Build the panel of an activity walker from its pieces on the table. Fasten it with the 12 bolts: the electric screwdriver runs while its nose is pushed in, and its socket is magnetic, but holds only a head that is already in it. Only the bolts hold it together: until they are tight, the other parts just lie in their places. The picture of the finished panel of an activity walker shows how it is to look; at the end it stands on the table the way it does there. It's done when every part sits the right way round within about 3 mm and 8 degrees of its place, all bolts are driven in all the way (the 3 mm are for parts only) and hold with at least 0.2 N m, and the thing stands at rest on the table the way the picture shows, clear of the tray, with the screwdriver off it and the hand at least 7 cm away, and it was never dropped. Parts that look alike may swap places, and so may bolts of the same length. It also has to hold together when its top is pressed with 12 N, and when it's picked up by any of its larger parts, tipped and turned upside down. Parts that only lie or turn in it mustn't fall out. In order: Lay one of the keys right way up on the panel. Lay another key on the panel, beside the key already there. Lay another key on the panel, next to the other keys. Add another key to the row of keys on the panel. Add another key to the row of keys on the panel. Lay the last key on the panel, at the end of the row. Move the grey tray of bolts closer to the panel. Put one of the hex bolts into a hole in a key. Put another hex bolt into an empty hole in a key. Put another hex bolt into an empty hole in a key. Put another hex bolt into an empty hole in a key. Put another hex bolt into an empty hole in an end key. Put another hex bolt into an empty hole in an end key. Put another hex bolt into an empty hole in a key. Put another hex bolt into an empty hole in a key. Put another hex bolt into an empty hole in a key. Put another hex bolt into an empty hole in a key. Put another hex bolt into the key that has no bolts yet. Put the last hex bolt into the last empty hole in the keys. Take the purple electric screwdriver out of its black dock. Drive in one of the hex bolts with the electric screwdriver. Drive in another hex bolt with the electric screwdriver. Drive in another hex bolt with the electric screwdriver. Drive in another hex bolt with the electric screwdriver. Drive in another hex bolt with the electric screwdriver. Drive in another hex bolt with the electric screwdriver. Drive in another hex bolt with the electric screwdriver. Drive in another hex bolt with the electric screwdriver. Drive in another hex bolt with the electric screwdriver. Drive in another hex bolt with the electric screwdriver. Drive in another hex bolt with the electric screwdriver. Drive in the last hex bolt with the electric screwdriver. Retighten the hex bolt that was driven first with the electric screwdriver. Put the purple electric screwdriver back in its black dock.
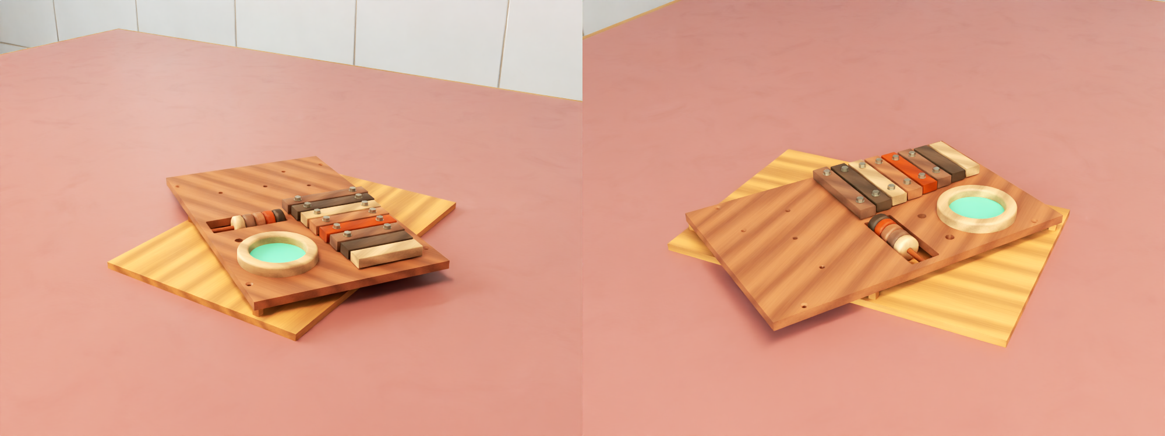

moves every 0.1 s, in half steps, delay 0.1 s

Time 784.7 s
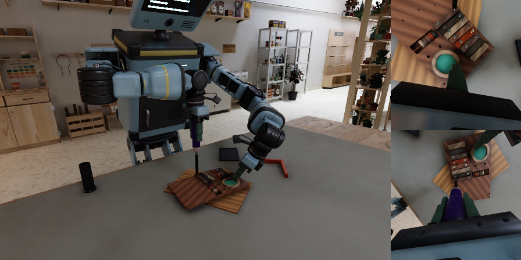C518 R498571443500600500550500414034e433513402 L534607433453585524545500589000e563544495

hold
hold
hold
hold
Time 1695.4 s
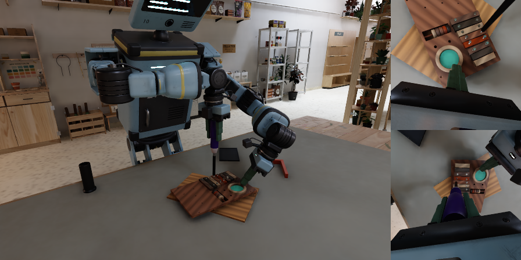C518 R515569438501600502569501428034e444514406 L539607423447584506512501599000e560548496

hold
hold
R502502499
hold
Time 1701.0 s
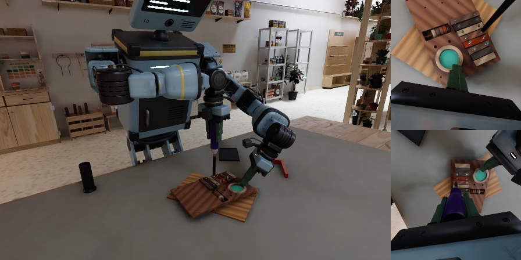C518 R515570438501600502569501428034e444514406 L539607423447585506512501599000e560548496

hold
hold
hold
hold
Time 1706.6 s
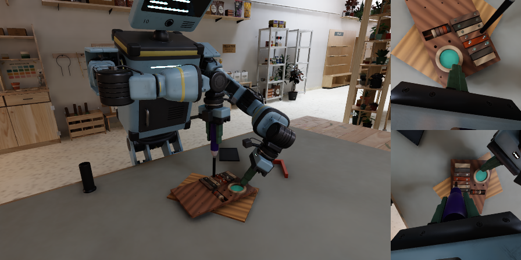C518 R515572438501600502569501428034e444515406 L539607423447585506512501599000e560548496

R500500500
R502500499
hold
hold
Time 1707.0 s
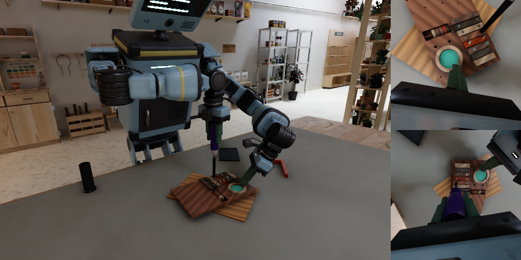C518 R515571438501600502569501428034e444515406 L539607423447584506512501599000e560548496

hold
hold
hold
hold
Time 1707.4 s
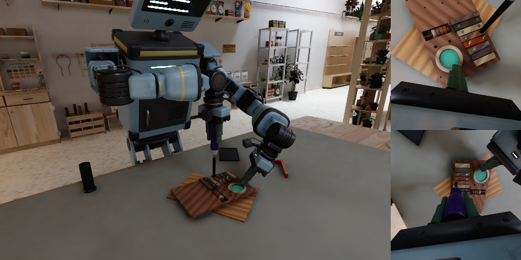C518 R515571438501600502569501428034e444515406 L539607423447584506512501599000e560548496

hold
hold
hold
hold
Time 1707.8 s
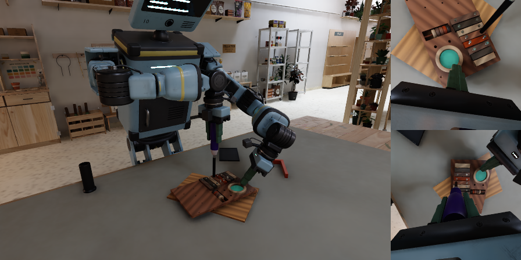C518 R515571438501600502569501428034e444515406 L539607423447584506512501599000e560548496

hold
hold
hold
hold
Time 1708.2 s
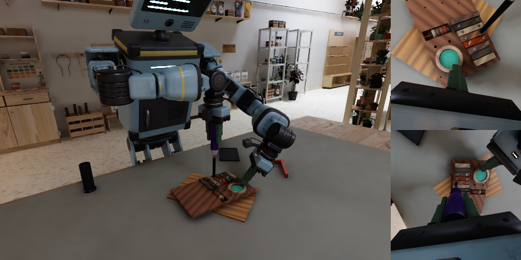C518 R515571438501600502569501428034e444515406 L539607423447584506512501599000e560548496

hold
hold
hold
hold
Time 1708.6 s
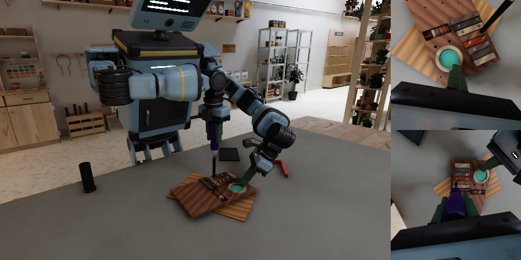C518 R515571438501600502569501428034e444515406 L539607423447584506512501599000e560548496

hold
hold
hold
hold
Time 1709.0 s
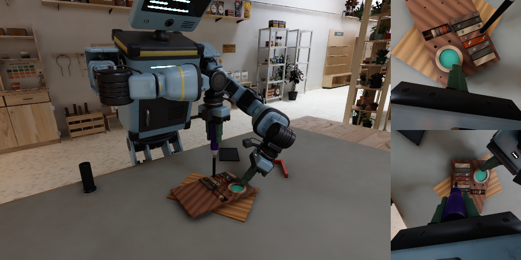C518 R515571438501600502569501428034e444515406 L539607423447584506512501599000e560548496

hold
hold
hold
hold
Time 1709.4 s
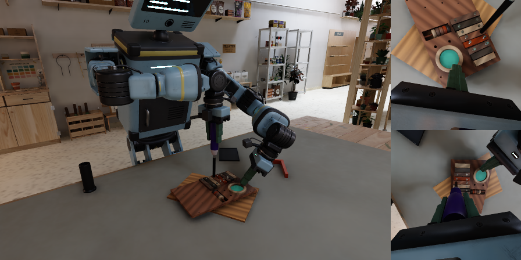C518 R515571438501600502569501428034e444515406 L539607423447584506512501599000e560548496

hold
hold
hold
hold
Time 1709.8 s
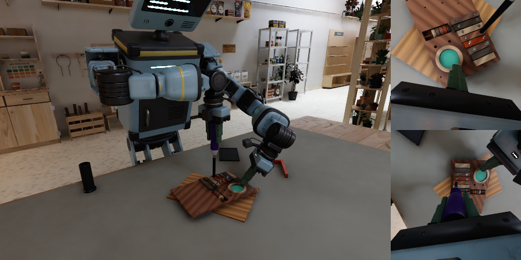C518 R515571438501600502569501428034e444515406 L539607423447584506512501599000e560548496

hold
hold
hold
hold
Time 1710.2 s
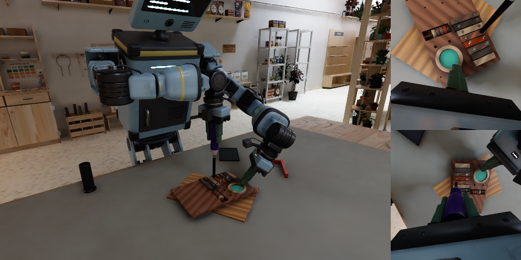C518 R515571438501600502569501428034e443515406 L539607423447584506512501599000e560548496

hold
hold
hold
hold
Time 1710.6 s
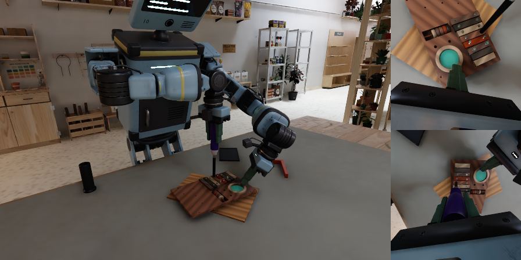C518 R515571438501600502569501428034e443515406 L539607423447584506512501599000e560548496

hold
hold
hold
hold
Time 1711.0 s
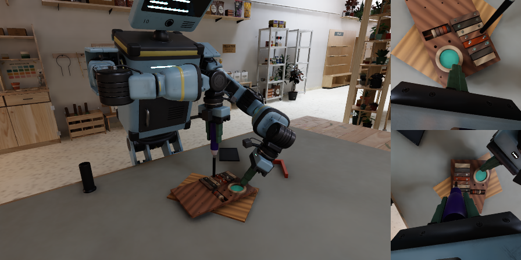C518 R515571438501600502569501428034e443515406 L539607423447584506512501599000e560548496

hold
hold
hold
hold
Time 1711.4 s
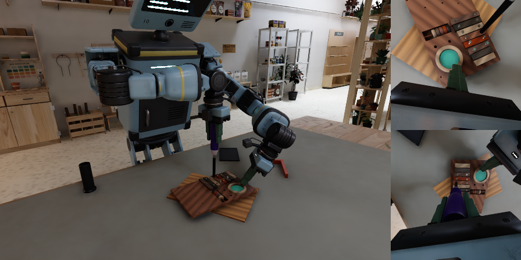C518 R515571438501600502569501428034e443515406 L539607423447584506512501599000e560548496

hold
hold
hold
hold
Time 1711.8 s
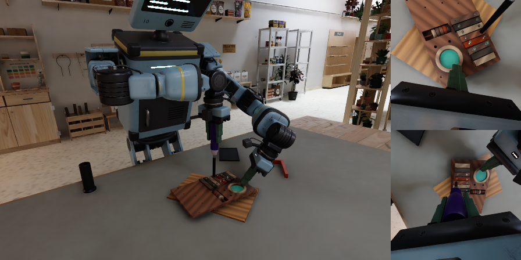C518 R515571438501600502569501428034e444515406 L539607423447584506512501599000e560548496

R502500499
R502498499
R502496499
R502492499
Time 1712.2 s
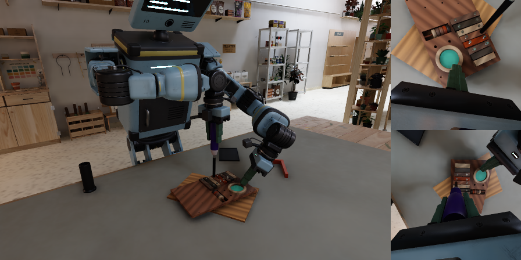C518 R515571438501600502569501428034e443515406 L539607423447584506512501599000e560548496

R502490499
R502488499
R502492499
R502494493500496500500
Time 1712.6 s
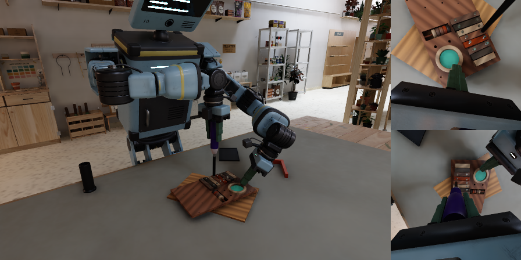C518 R515569438502600502569501428034e443514406 L539607423447584506512501599000e560548496

R503496485500492500500
R506496475500488500500
R506496469500484500500
R507496467500482500500
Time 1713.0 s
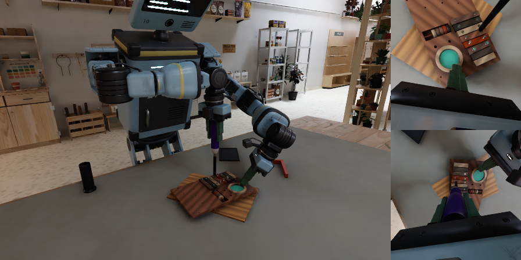C518 R516568435501600502574501433034e443513406 L539607423447584506512501599000e560548496

R509496470500484500500
R507498479500490500500
R503500488500494500500
R502500493
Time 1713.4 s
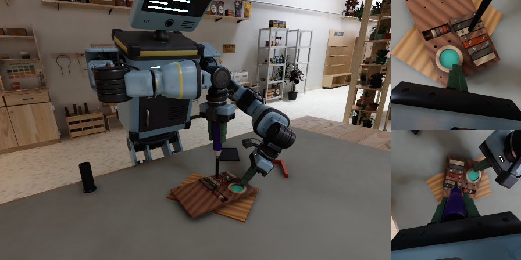C518 R517568430501600503580501440034e442513406 L539607423447584506512501599000e560548496

hold
hold
hold
hold
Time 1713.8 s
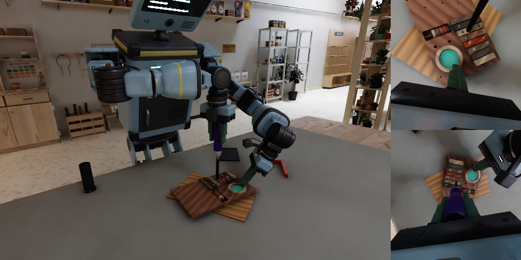C518 R517568429501600503581500441034e442513406 L539607423447584506512501599000e560548496

hold
hold
hold
hold
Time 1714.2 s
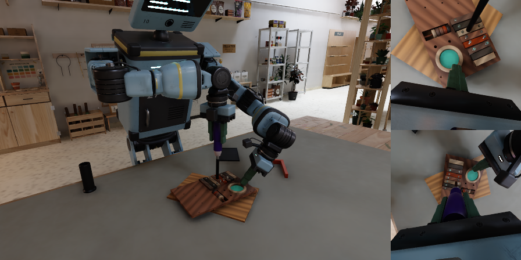C518 R517568429501600503581500441034e442513406 L539607423447584506512501599000e560548496

hold
hold
hold
hold
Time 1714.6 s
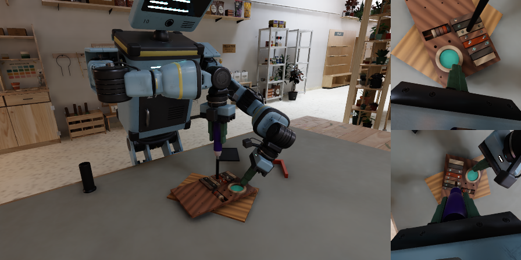C518 R517568429501600503581500441034e442513406 L539607423447584506512501599000e560548496

hold
hold
hold
hold
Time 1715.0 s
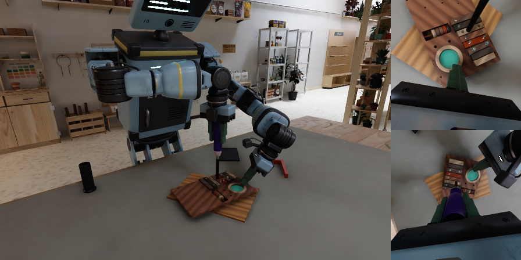C518 R517568429501600503581500441034e442513406 L539607423447584506512501599000e560548496

hold
hold
hold
hold
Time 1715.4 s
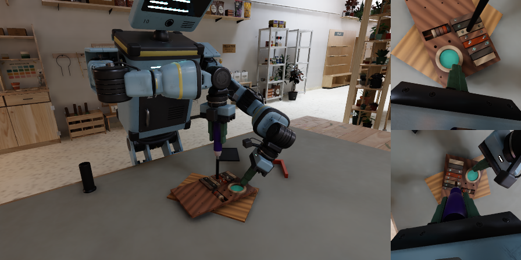C518 R517568429501600503581500441034e442513406 L539607423447584506512501599000e560548496

hold
hold
hold
hold
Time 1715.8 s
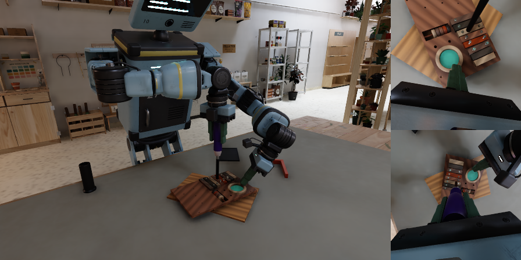C518 R517568429501600503581500441034e442513406 L539607423447584506512501599000e560548496

hold
hold
hold
hold
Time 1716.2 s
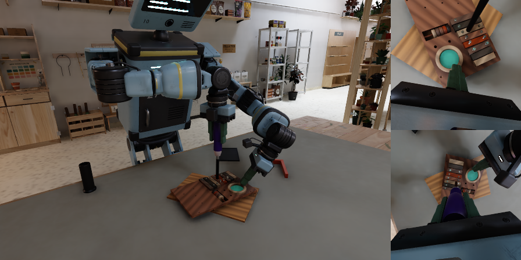C518 R517568429501600503581500441034e442513406 L539607423447584506512501599000e560548496

hold
hold
hold
hold
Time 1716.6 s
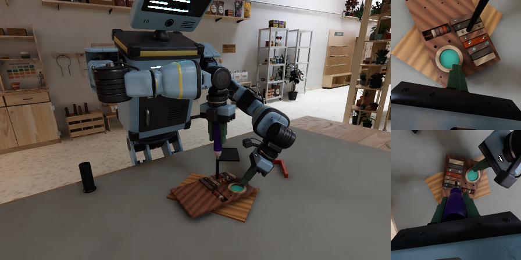C518 R517568429501600503581500441034e442513406 L539607423447584506512501599000e560548496

hold
hold
hold
hold
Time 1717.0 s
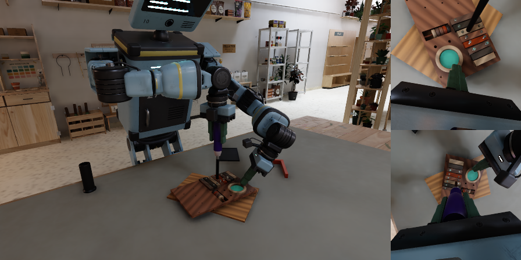C518 R517568429501600503581500441034e442513406 L539607423447584506512501599000e560548496

hold
hold
hold
hold
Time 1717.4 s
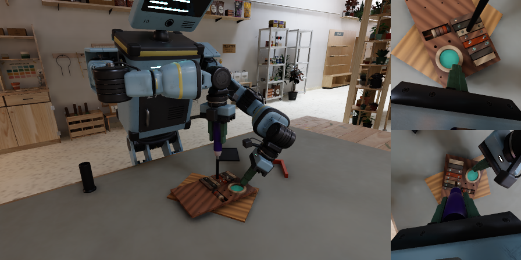C518 R517568429501600503581500441034e442513406 L539607423447584506512501599000e560548496

hold
hold
hold
hold
